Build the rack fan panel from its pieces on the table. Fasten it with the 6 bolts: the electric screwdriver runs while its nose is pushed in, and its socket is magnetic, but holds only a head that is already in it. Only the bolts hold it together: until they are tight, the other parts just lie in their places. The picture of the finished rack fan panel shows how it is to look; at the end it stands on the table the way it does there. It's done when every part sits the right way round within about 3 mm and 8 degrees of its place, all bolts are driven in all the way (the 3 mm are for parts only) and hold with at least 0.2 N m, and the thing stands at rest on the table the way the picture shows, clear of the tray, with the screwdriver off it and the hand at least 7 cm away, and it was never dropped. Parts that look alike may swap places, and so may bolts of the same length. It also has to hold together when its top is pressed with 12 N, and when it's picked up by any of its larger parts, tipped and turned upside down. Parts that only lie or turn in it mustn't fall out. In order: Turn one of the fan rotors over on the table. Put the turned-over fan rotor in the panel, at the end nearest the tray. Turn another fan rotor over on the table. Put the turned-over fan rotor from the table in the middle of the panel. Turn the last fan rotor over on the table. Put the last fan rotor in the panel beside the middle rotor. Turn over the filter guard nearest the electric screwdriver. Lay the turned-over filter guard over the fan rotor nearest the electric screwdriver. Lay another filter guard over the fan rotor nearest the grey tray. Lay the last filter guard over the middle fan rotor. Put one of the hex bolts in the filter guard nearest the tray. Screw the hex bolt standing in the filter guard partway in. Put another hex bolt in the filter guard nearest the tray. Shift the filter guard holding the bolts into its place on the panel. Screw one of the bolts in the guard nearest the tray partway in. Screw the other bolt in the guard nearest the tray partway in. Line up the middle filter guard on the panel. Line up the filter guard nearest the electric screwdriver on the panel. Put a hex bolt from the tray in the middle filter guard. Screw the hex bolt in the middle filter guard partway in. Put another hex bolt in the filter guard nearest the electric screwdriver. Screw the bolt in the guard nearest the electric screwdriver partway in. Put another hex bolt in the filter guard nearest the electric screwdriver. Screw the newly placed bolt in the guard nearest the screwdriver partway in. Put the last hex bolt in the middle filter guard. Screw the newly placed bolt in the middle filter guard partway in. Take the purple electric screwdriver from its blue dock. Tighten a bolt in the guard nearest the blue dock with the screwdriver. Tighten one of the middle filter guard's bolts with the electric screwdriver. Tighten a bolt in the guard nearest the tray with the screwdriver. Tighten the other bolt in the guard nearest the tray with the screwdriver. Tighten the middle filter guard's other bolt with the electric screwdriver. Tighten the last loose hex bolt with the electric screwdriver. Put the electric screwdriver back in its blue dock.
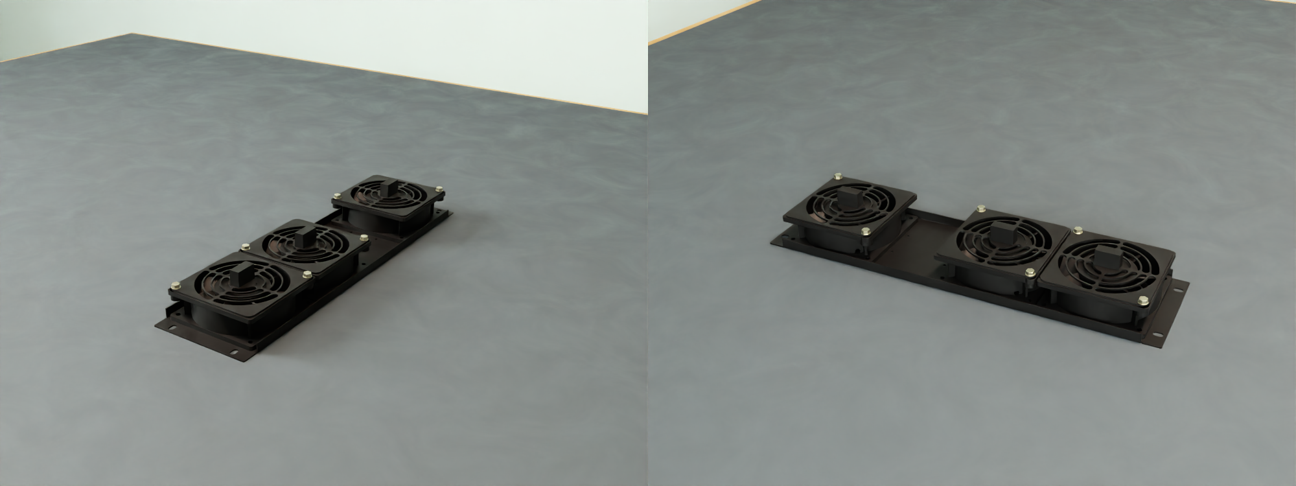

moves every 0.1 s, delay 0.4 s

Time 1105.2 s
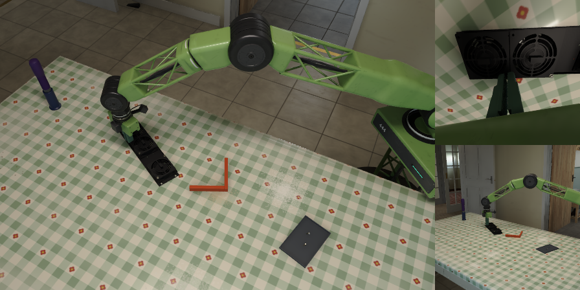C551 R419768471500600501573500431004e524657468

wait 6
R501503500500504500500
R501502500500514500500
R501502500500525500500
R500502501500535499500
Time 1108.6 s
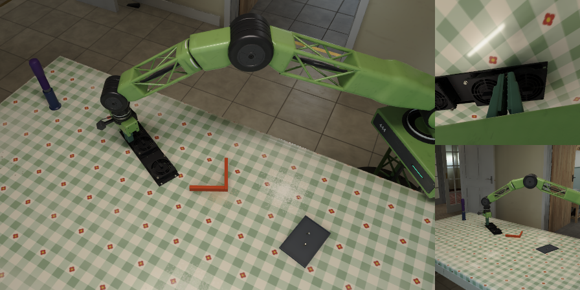C551 R419768469499600500441499581004e524657468

hold
hold
hold
hold
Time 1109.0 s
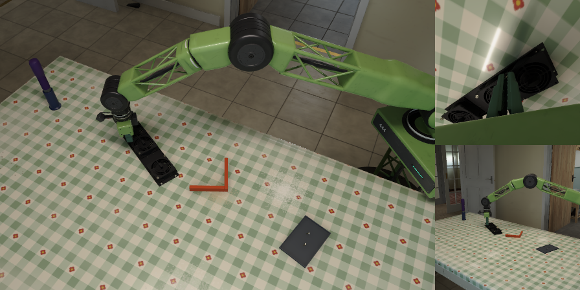C551 R418768469499600501479499598004e524657468

hold
hold
hold
hold
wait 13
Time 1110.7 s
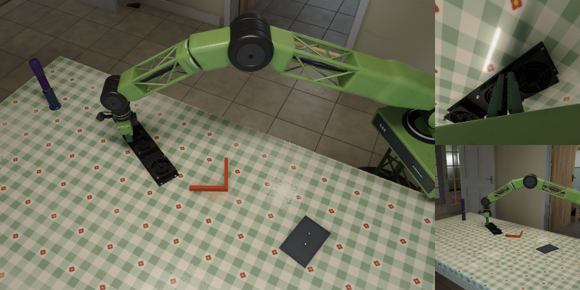C551 R418768469499600501480499598004e524657468

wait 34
R499501500
hold
hold
hold
hold
hold
hold
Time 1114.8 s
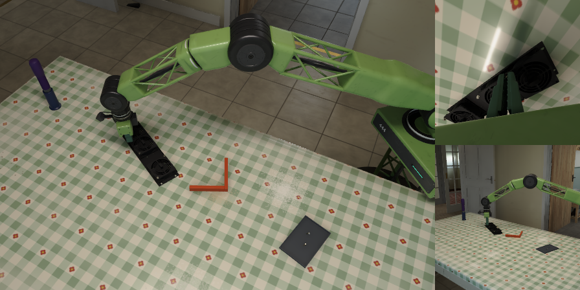C551 R418768469500600501480499598004e524657468

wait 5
R499500500500500501514
R499500500500500501505
hold
hold
hold
hold
R500499500
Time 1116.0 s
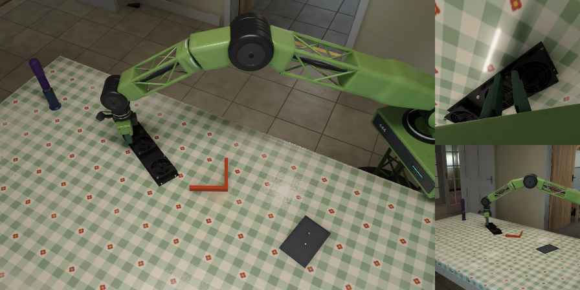C551 R418768469499600501481499598011e524657468

R501498500
R501497500500500500509
R500497500
R500496500500499500500
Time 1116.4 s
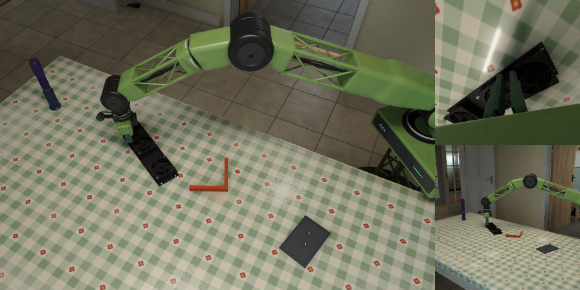C551 R418768469499600501481499598011e524657468

R500496500500491500500
R500496500500481499500
R500498500500470499500
R500499500500463500500
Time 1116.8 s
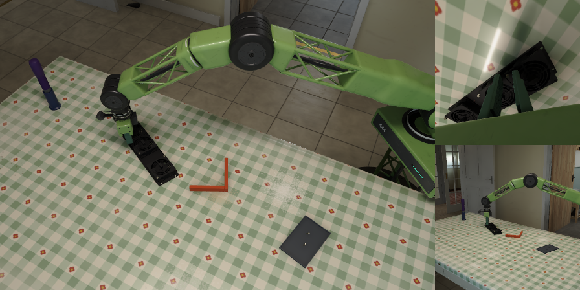C551 R418767469499600501480499598020e524656468

R500499500500460500500
R500499500500459500500
R500500500500458500500
R500499500500458500500
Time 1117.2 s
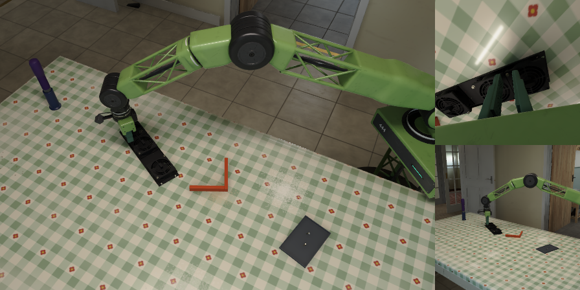C551 R419765469499600500449499586020e524655468

R500500499501459500500
R500500499501459500500
R500500500500459499500
R499501501500459499500
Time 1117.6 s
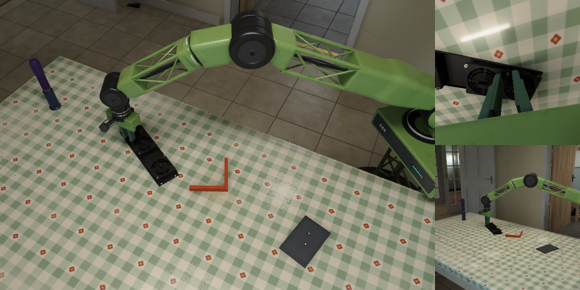C551 R419765469499600499409499541020e525655468

R499501500500459500500
R500500499500459500500
R500500500500459500500
R500500500500458500500
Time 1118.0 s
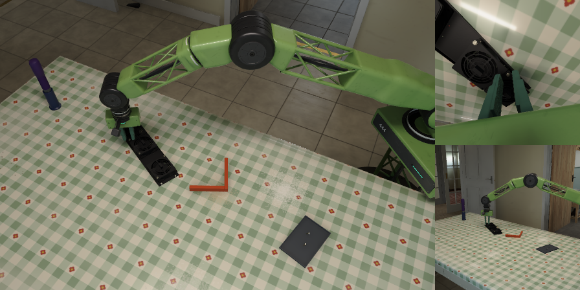C551 R420765469500600499401500488020e525655468

R501500500500458499500
R501500500501459499500
R500501500501459500500
R500500500500459500500
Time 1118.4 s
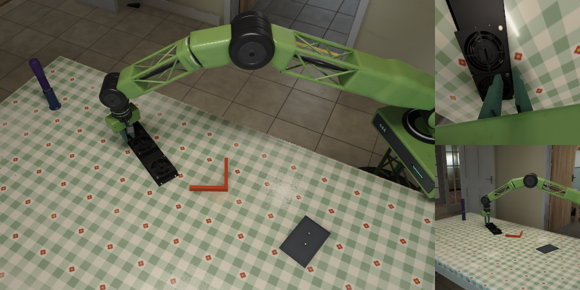C551 R420765469500600499426499433020e524655468

R500500501500459500500
R499500501500459500500
R499499500500458500500
R500500500500458499500
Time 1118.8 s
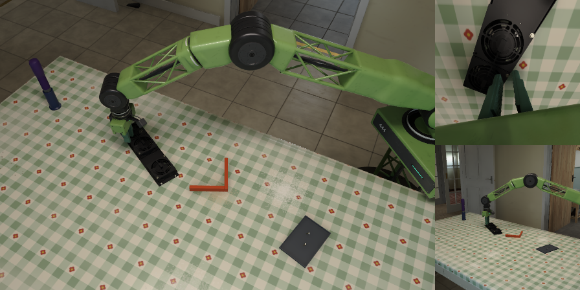C551 R420765470501600500486500401020e524655468

R500501500501459499500
R499501500500459500500
R500500500500459500500
R500500501500459500500
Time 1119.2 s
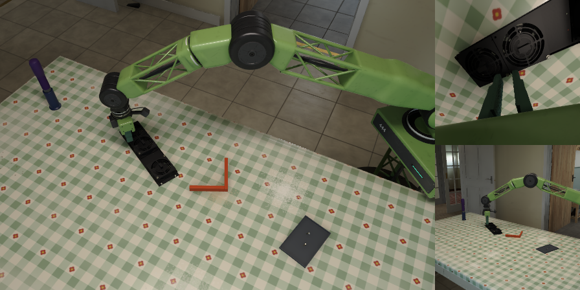C551 R419765471501600500547500412020e524655468

R500499500500459500500
R500499500500459500500
R501500499501458500500
R501501499501458500500
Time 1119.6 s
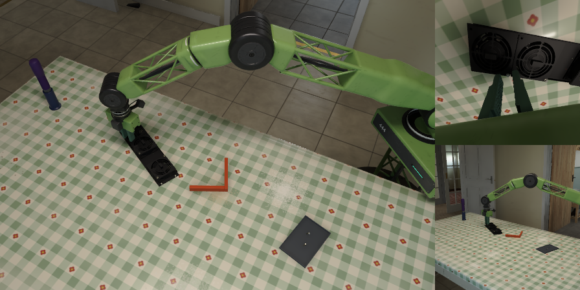C551 R418765471501600501585499448020e524656468

R500500500500459500500
R500500501500459499500
R500500500500459499500
R500501499500459500500
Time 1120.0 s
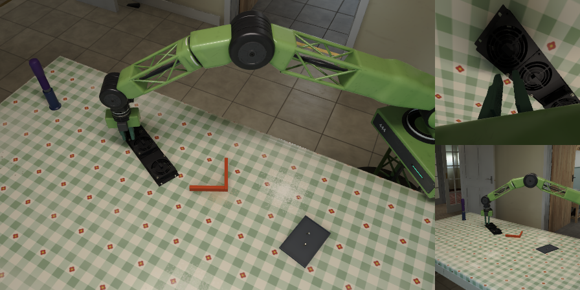C551 R418765470500600502599500515020e524655468

R500500500500459500500
R500500500500464500500
R500500500500471500500
R500499500500482500500
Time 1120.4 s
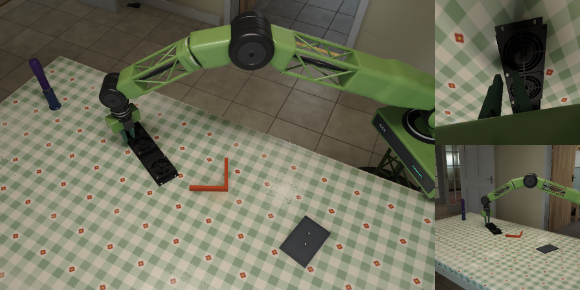C551 R418765470500600501577499563020e524655468

R500500500500493500500
hold
R500500500
hold
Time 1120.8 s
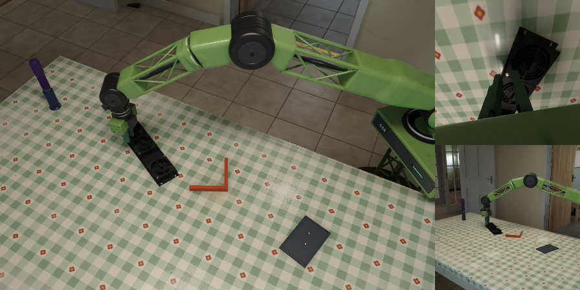C551 R418765469499600501531499595020e524655468

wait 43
R500500500500500500496
R500501500
R500503500
R500504500
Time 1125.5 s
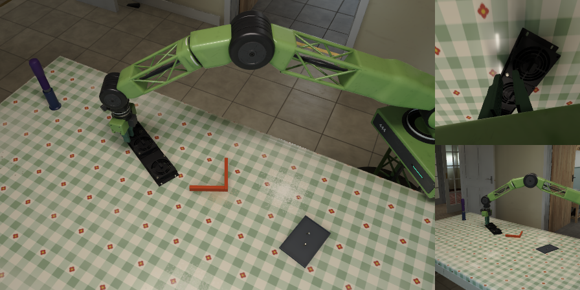C551 R418765469499600501529499596020e524655468

R500504499500500500497
R500503499
R500503499
R500503500
